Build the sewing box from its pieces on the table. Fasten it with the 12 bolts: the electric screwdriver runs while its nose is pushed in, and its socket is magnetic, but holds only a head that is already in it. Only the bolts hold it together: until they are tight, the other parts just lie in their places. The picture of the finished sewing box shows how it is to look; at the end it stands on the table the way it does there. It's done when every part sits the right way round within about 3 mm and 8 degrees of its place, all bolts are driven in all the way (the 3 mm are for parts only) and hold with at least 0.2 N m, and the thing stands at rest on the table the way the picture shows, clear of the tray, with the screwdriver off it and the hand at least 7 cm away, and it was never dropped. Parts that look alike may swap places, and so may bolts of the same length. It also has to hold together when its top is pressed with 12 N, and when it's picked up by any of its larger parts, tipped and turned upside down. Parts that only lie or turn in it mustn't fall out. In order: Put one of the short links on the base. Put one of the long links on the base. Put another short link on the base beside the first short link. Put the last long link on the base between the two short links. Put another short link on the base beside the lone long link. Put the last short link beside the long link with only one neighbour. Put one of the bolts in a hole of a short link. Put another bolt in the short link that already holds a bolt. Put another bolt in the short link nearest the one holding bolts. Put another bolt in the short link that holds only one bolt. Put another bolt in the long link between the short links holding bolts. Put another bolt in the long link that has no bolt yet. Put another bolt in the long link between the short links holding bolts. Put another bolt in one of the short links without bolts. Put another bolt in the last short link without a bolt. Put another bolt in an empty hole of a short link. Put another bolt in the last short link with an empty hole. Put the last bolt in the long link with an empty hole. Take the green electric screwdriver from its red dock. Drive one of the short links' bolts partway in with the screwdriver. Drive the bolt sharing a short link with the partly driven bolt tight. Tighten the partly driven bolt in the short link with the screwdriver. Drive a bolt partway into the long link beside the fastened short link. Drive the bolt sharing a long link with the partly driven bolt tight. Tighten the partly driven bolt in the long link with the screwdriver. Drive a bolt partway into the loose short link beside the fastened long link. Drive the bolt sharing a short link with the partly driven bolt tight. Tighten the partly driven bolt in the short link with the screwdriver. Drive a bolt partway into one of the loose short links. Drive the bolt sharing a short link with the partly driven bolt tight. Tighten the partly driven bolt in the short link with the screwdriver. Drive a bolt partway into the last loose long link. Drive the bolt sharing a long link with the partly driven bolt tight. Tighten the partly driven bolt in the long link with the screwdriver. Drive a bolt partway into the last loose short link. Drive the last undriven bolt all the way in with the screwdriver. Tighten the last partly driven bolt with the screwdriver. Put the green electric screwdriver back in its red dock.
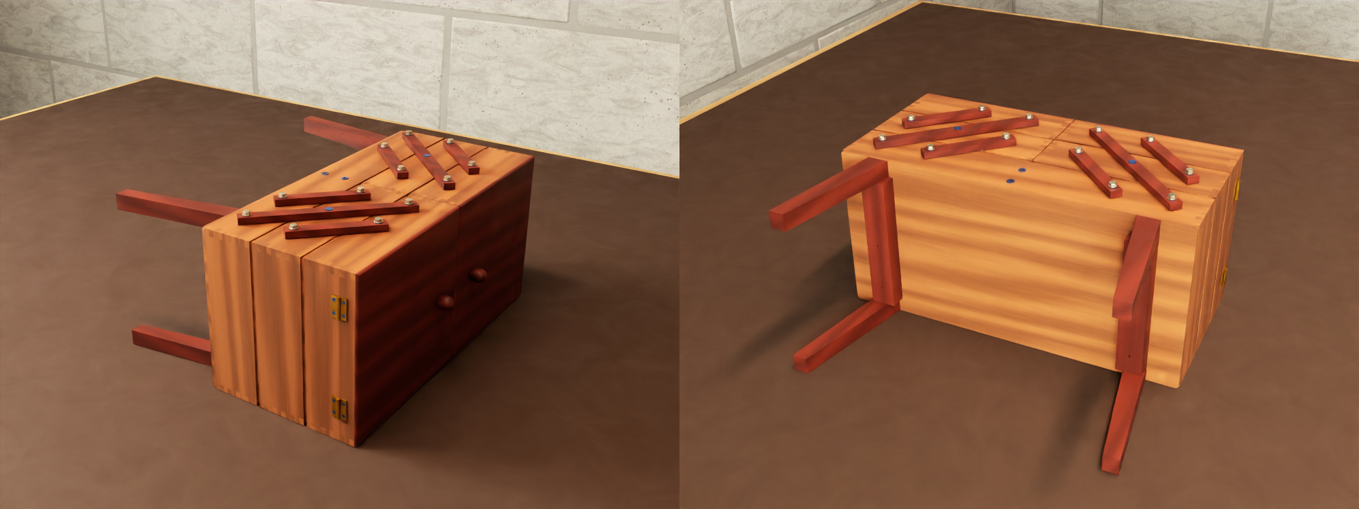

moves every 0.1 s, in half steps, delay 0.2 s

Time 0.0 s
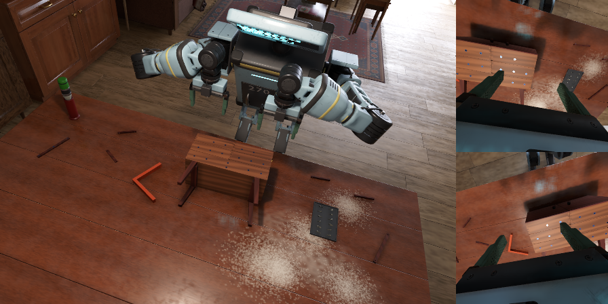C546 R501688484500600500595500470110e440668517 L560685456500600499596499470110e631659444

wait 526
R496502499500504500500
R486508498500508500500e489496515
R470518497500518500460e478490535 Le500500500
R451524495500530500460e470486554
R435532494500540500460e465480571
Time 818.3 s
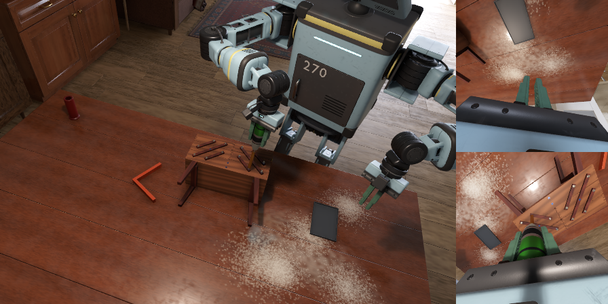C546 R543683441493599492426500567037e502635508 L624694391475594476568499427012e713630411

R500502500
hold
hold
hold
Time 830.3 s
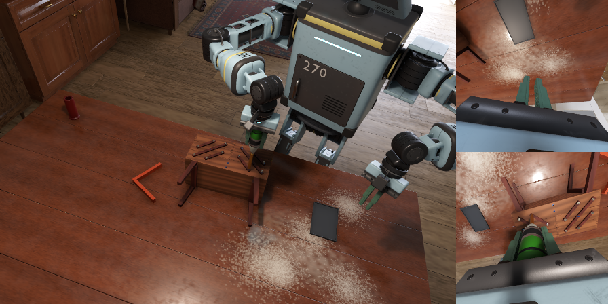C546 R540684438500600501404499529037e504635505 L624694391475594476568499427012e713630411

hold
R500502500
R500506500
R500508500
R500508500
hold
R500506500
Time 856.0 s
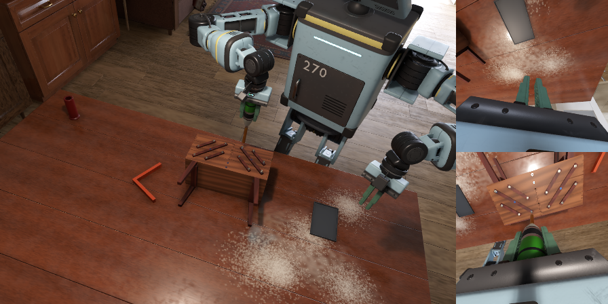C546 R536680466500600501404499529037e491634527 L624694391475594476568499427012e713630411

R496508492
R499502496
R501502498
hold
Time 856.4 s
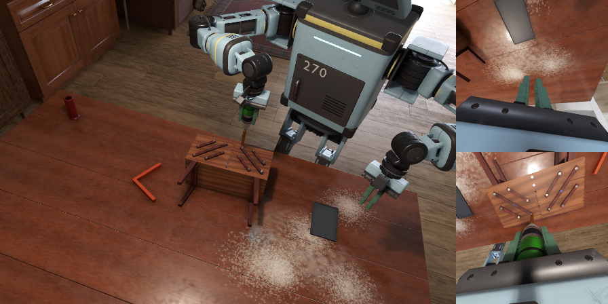C546 R535682464500600501404499529037e491635526 L624694390475594476568499427012e713630411

R500502500
hold
R502502501
hold
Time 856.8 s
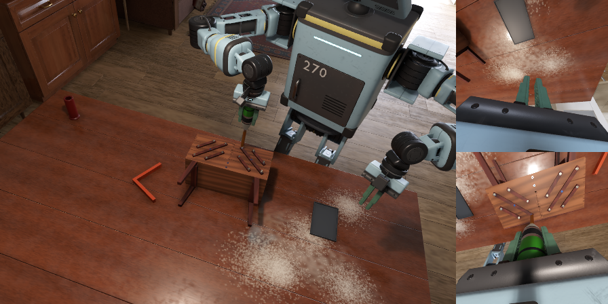C546 R535683464500600501404499529037e491635526 L624694391475594476568499427012e713630411

hold
R499500504496480499500
R497502510490450499500
R495502515485432500500
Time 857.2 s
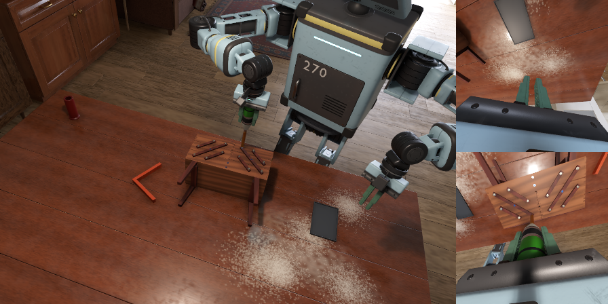C546 R535683464500600501404499527037e491636526 L624694390475594476568499427012e713630411

R496498518485428501500e485498541
R498500514489470501500
R498500508495534494500
R499500504501580490500
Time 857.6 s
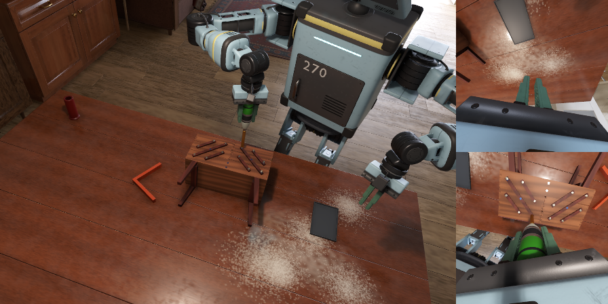C546 R534684467502599490402500481037e489636533 L624694391475594476568499427012e713630411

R499500502504598487500
R499500502504604487500
R500498500504604487500e500500500
R502498501505578491500
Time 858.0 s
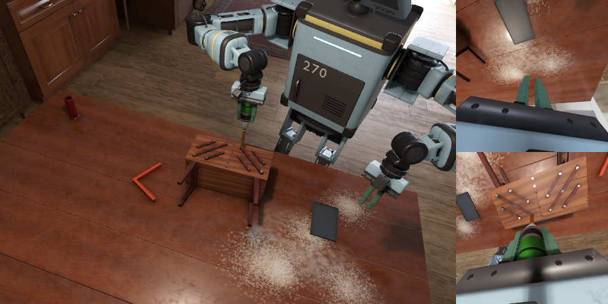C546 R534684468503599488408507539037e488638536 L624694390475594476568499427012e713630411

R502498501503536497500
hold
hold
hold
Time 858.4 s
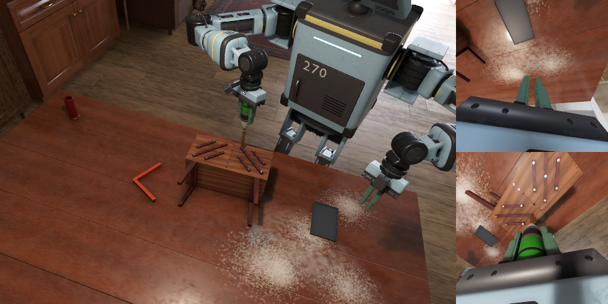C546 R534684468502599488436511576037e488638536 L624694390475594476568499427012e713630411

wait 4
R501498496504494499500
R504498489511486504500
R505498483515480505500
R506498481517478505500
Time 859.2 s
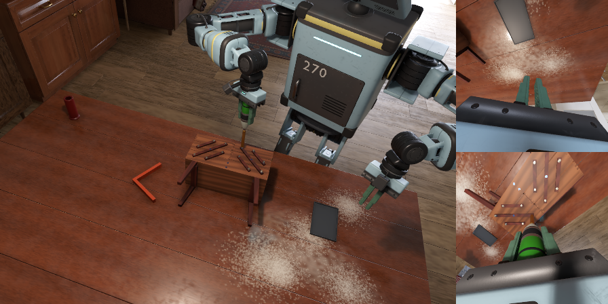C546 R534684467503600491433509574037e488638535 L624694391475594476568499427012e713630411

R505500485511478504500
R501500490504478501500
R501500496501478498500
R503500499498478499500
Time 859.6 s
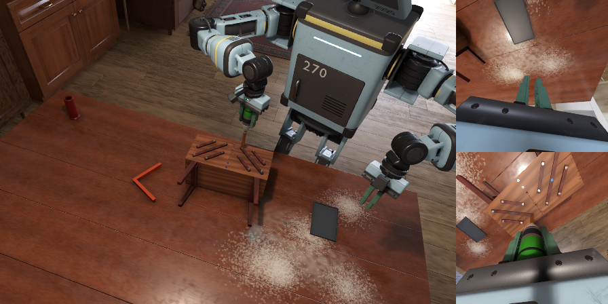C546 R535684463499600501422498562037e491636526 L624694390475594476568499427012e713630411

R504500501498478499500
R501500503499480497500
R497500501499480497500
R498500499501478498500
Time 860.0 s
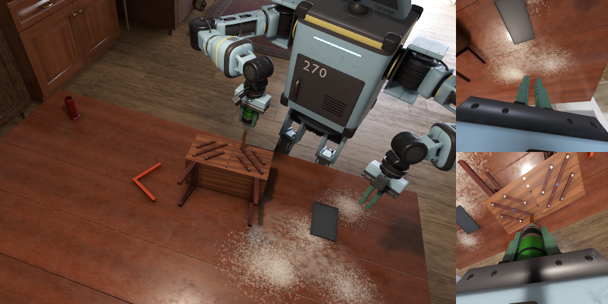C546 R535684463499600501413498548037e492636525 L624694391475594476568499427012e713630411

R499500497500478500500
R501500498500478500500
R500500500500484500500
hold
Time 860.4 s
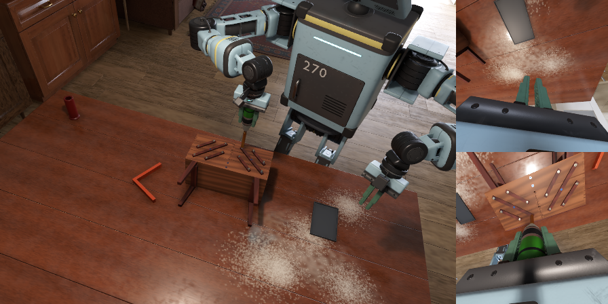C546 R535684463499600501406499534037e492636525 L624694391475594476568499427012e713630411

hold
hold
hold
hold
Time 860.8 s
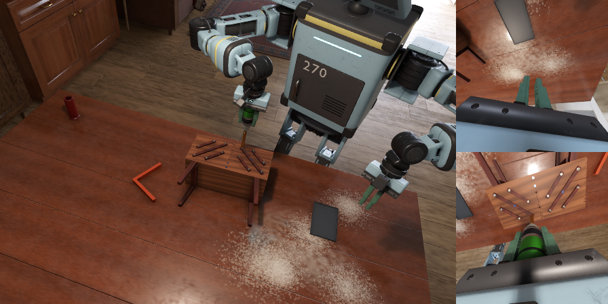C546 R535684463499600501404499529037e492636525 L624694391475594476568499427012e713630411

hold
hold
hold
hold
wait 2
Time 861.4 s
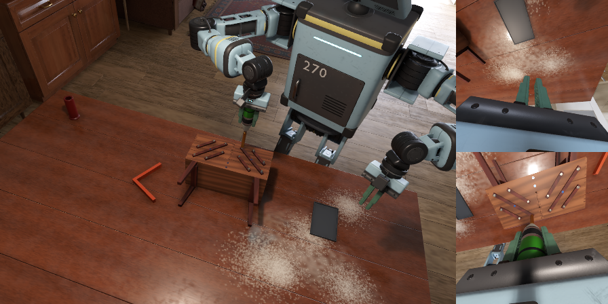C546 R535684463499600501404499529037e492636525 L624694391475594476568499427012e713630411

hold
R500502500
R500506500
R500508500
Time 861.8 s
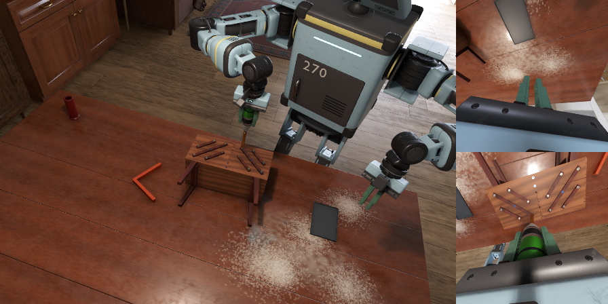C546 R535684463499600501404499529037e492636525 L624694391475594476568499427012e713630411

R499508502
R500508500
hold
hold
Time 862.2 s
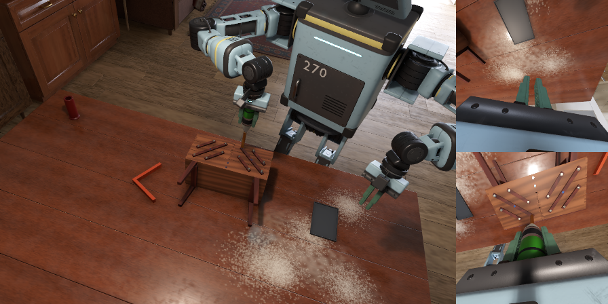C546 R535684463499600501404499529037e492637525 L624694391475594476568499427012e713630411

hold
hold
hold
hold
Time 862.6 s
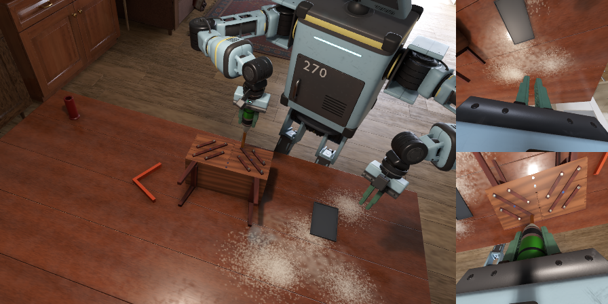C546 R535684463499600501404499529037e492637525 L624694391475594476568499427012e713630411

hold
R499506502
hold
hold
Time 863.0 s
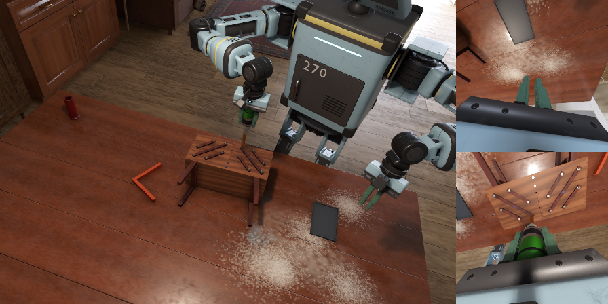C546 R535684463499600501404499529037e492637525 L624694391475594476568499427012e713630411

hold
hold
hold
R499504502
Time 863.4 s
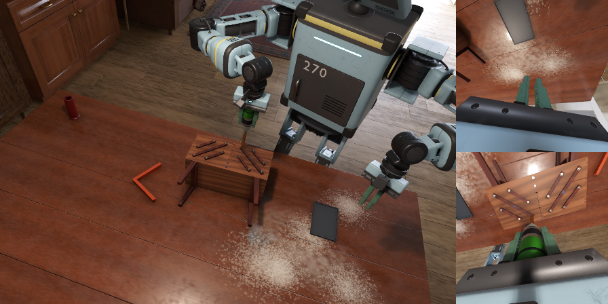C546 R535684463499600501404499529037e492637526 L624694391475594476568499427012e713630411

R500500500
R500498500
hold
R499500502
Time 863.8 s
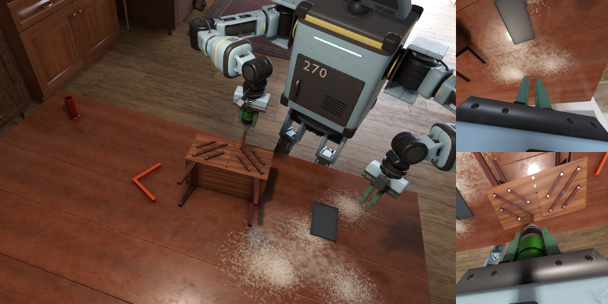C546 R535684463499600501404499529037e491637526 L624694391475594476568499427012e713630411

hold
hold
hold
R500500500
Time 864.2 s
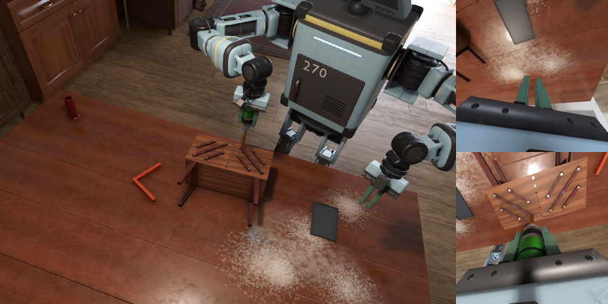C546 R535684463500600501404499529037e491637526 L624694390475594476568499427012e713630411

hold
hold
hold
R500496500
R500490500
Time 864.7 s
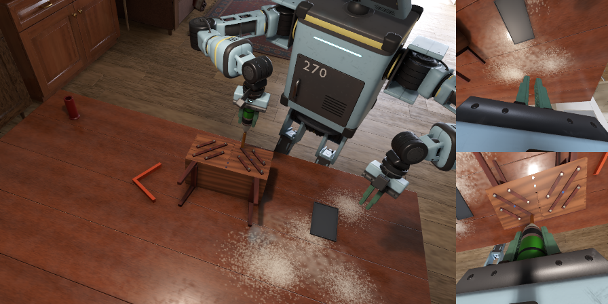C546 R535684463500600501404499529037e492637526 L624694390475594476568499427012e713630411

R501482498
R503478497
R512484483
R525486460
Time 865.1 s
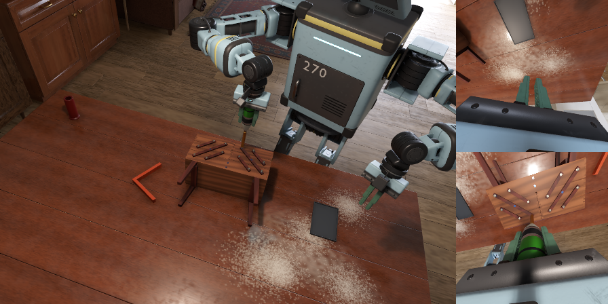C546 R535682463499600501404499529037e492636525 L624694390475594476568499427012e713630411

R540488441
R549494432
R552498428e545490430
R550498428
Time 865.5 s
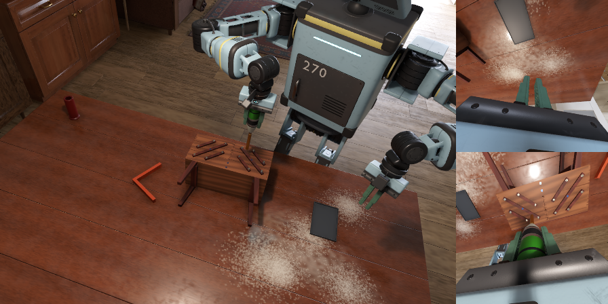C546 R540679456500600502404499529037e496634516 L624693391475594476568499427012e713630411

R542498440
R530500459
R516498476
R505498491
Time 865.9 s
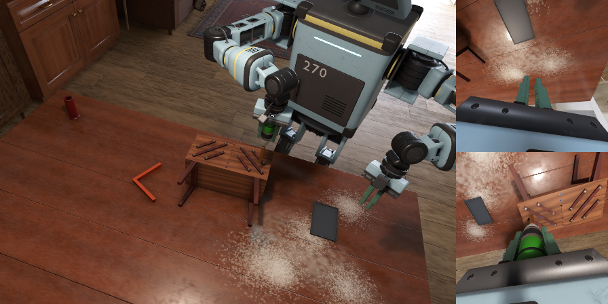C546 R551679441499600502404499529037e506633502 L624694390475594476568499427012e713630411

hold
hold
hold
hold
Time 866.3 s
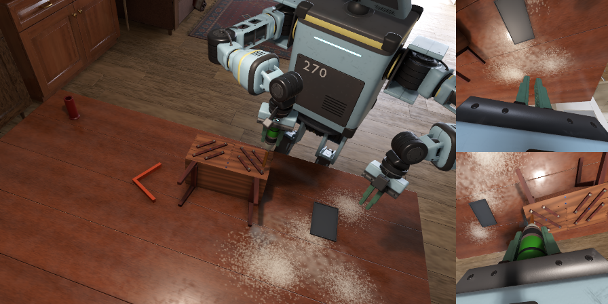C546 R553679438499600501404499529037e509633499 L624694391475594476568499427012e713630411

hold
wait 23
R498504493
R498512487
R497512489
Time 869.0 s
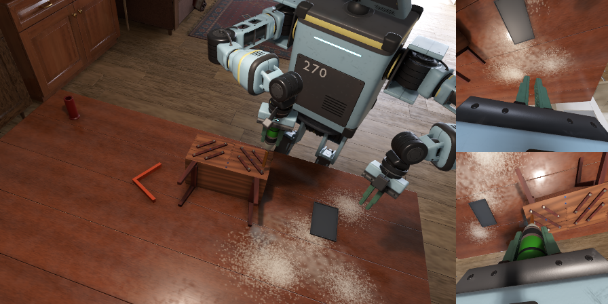C546 R553680438499600501404499529037e509633499 L624694391475594476568499427012e713630411

R498506493
R499502497
hold
R500502500
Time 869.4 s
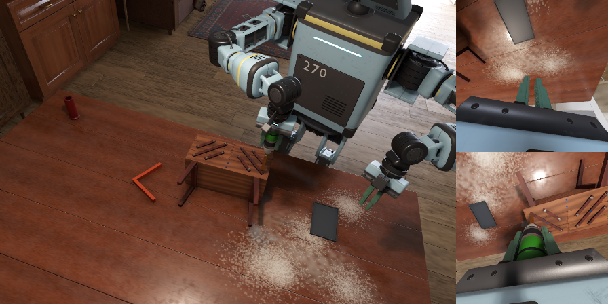C546 R552682435499600501404499529037e510634498 L624694390475594476568499427012e713630411

hold
R500502500
hold
R500502500
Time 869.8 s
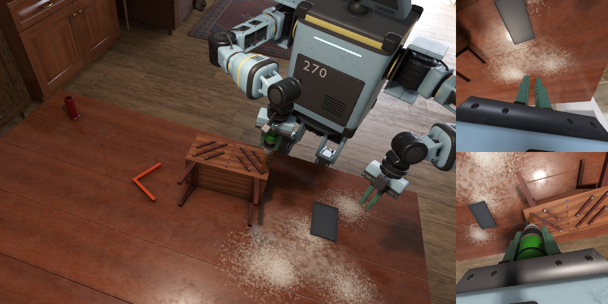C546 R552683435499600501404499529037e510634498 L624694390475594476568499427012e713630411

R500502500500496500500
R500504500500472500500
R499504502500444500500
R499502502500430500500
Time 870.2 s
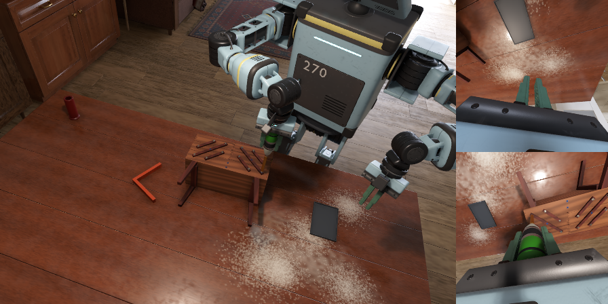C546 R552683435499600501403499525037e510634498 L624694391475594476568499427012e713630411

R497502501500434500500
R497500501500486500500
R500498500500550500500
R500498500500588500500
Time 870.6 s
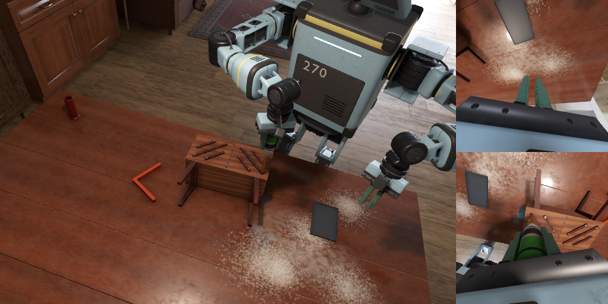C546 R552683435500600500402500481037e509634499 L624694391475594476568499427012e713630411

R502498501500602500500
R500498500500606500500
R500500500500600500500
R500500500500566500500
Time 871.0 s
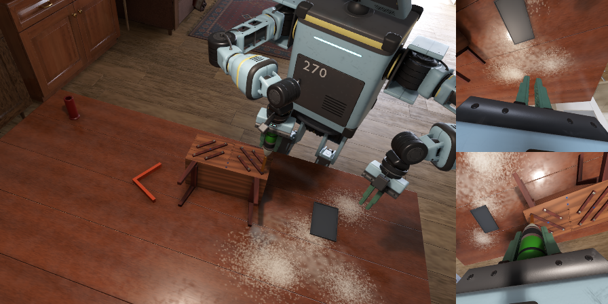C546 R552683436500600500411500546037e509635499 L624694391475594476568499427012e713630411

hold
R500500500500504500500
hold
hold
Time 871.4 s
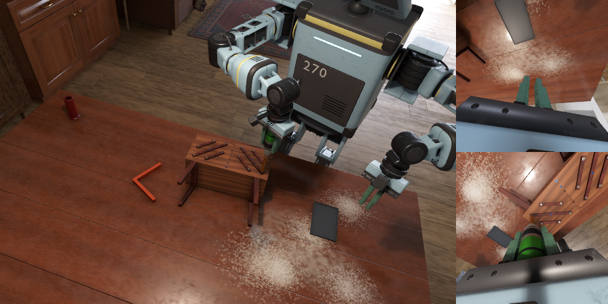C546 R552683436500600500435500576037e509636499 L624694391475594476568499427012e713630411

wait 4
R500500500500492500500
R501500498500482500500
R499500497500478500500
R499500496500478500500
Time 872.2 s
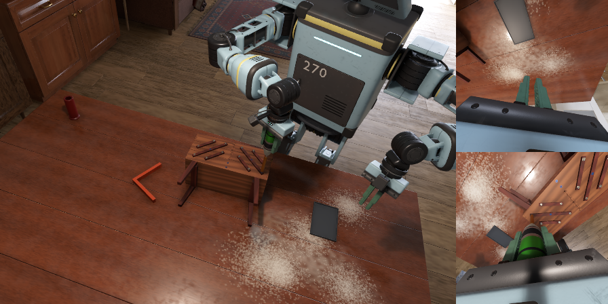C546 R552683436500600500433500575037e509636499 L624694391475594476568499427012e713630411

R499500496500480500500
R499500496500480500500
R501500498500478500500
R504502501500478500500
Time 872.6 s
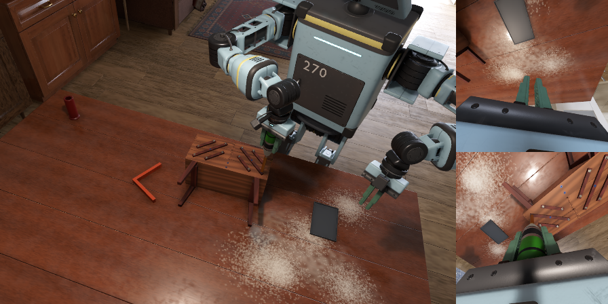C546 R552683435500600501422499563037e510635498 L624694391475594476568499427012e713630411

R503502505498478499500
R501500504498478499500
R497500501501478498500
R498500499503478499500
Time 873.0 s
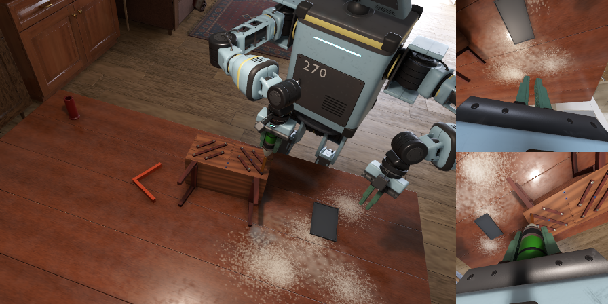C546 R552684435499600501413499549037e510635498 L624694390475594476568499427012e713630411

R499500497503480499500
R501500498500480500500
R500500500500486500500
hold
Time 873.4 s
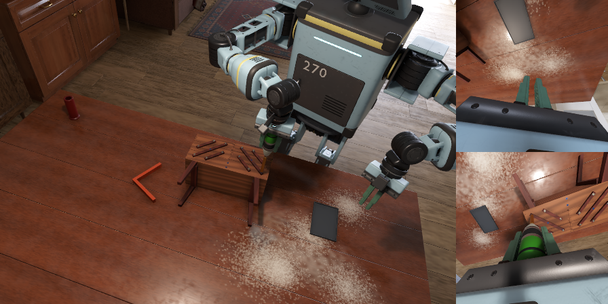C546 R552684435500600501406499534037e510635498 L624694390475594476568499427012e713630411

hold
hold
hold
hold
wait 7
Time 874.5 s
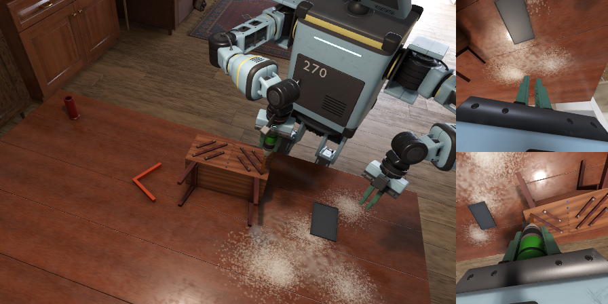C546 R552684435500600501404499528037e510635498 L624694391475594476568499427012e713630411

R500502500
R499506502
R499508502
R500508500
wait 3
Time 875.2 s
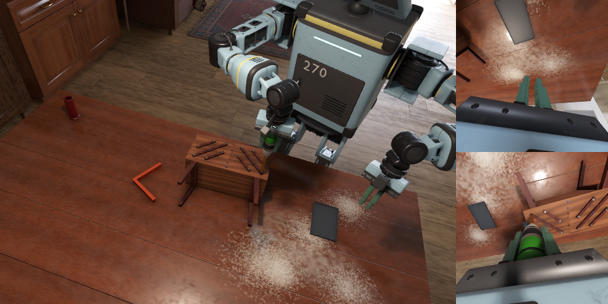C546 R552684435499600501404499528037e510635498 L624694391475594476568499427012e713630411

hold
R500506500
hold
hold
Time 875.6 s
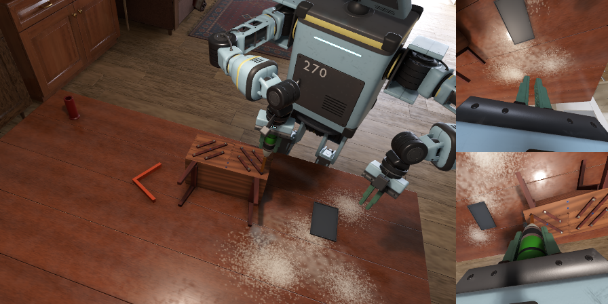C546 R552684435499600501404499528037e510635498 L624694391475594476568499427012e713630411

R500506500
hold
hold
hold
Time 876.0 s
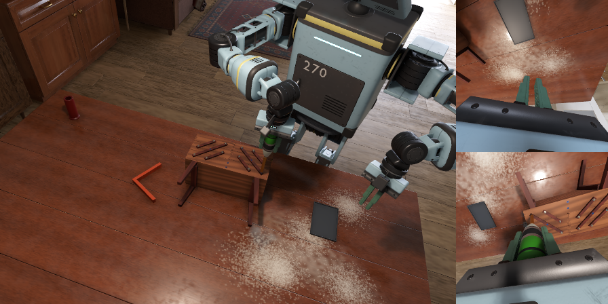C546 R552684435499600501404499528037e510635498 L624694391475594476568499427012e713630411

hold
hold
hold
R500502500
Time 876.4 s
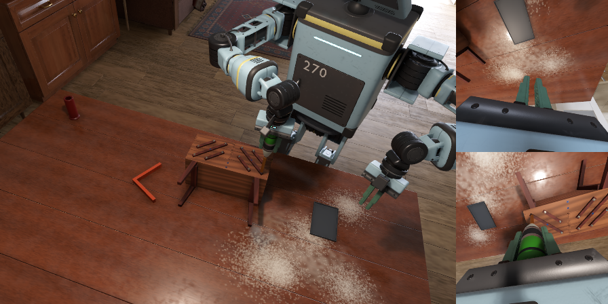C546 R552685435499600501404499528037e510635498 L624694391475594476568499427012e713630411

R499498502
R499498502
R500500500
R500500500
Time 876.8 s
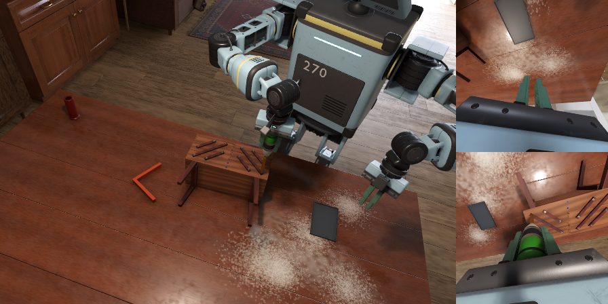C546 R552684435499600501404499528037e510635498 L624694391475594476568499427012e713630411

hold
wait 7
R500504500
R500510500
R500512500
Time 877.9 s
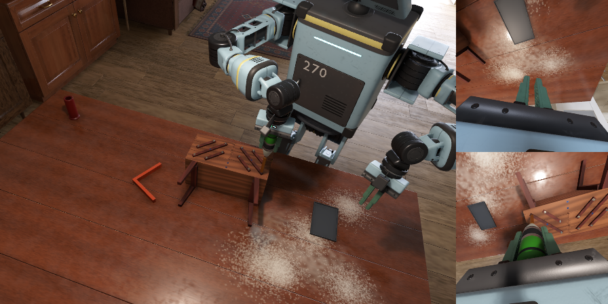C546 R552684435500600501404499528037e510635498 L624694391475594476568499427012e713630411

hold
hold
R500508500
hold
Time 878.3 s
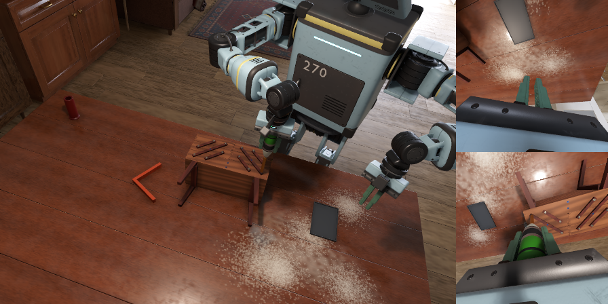C546 R552685435500600501404499528037e510636498 L624694391475594476568499427012e713630411

R500508500
R500508500
R500510500
hold
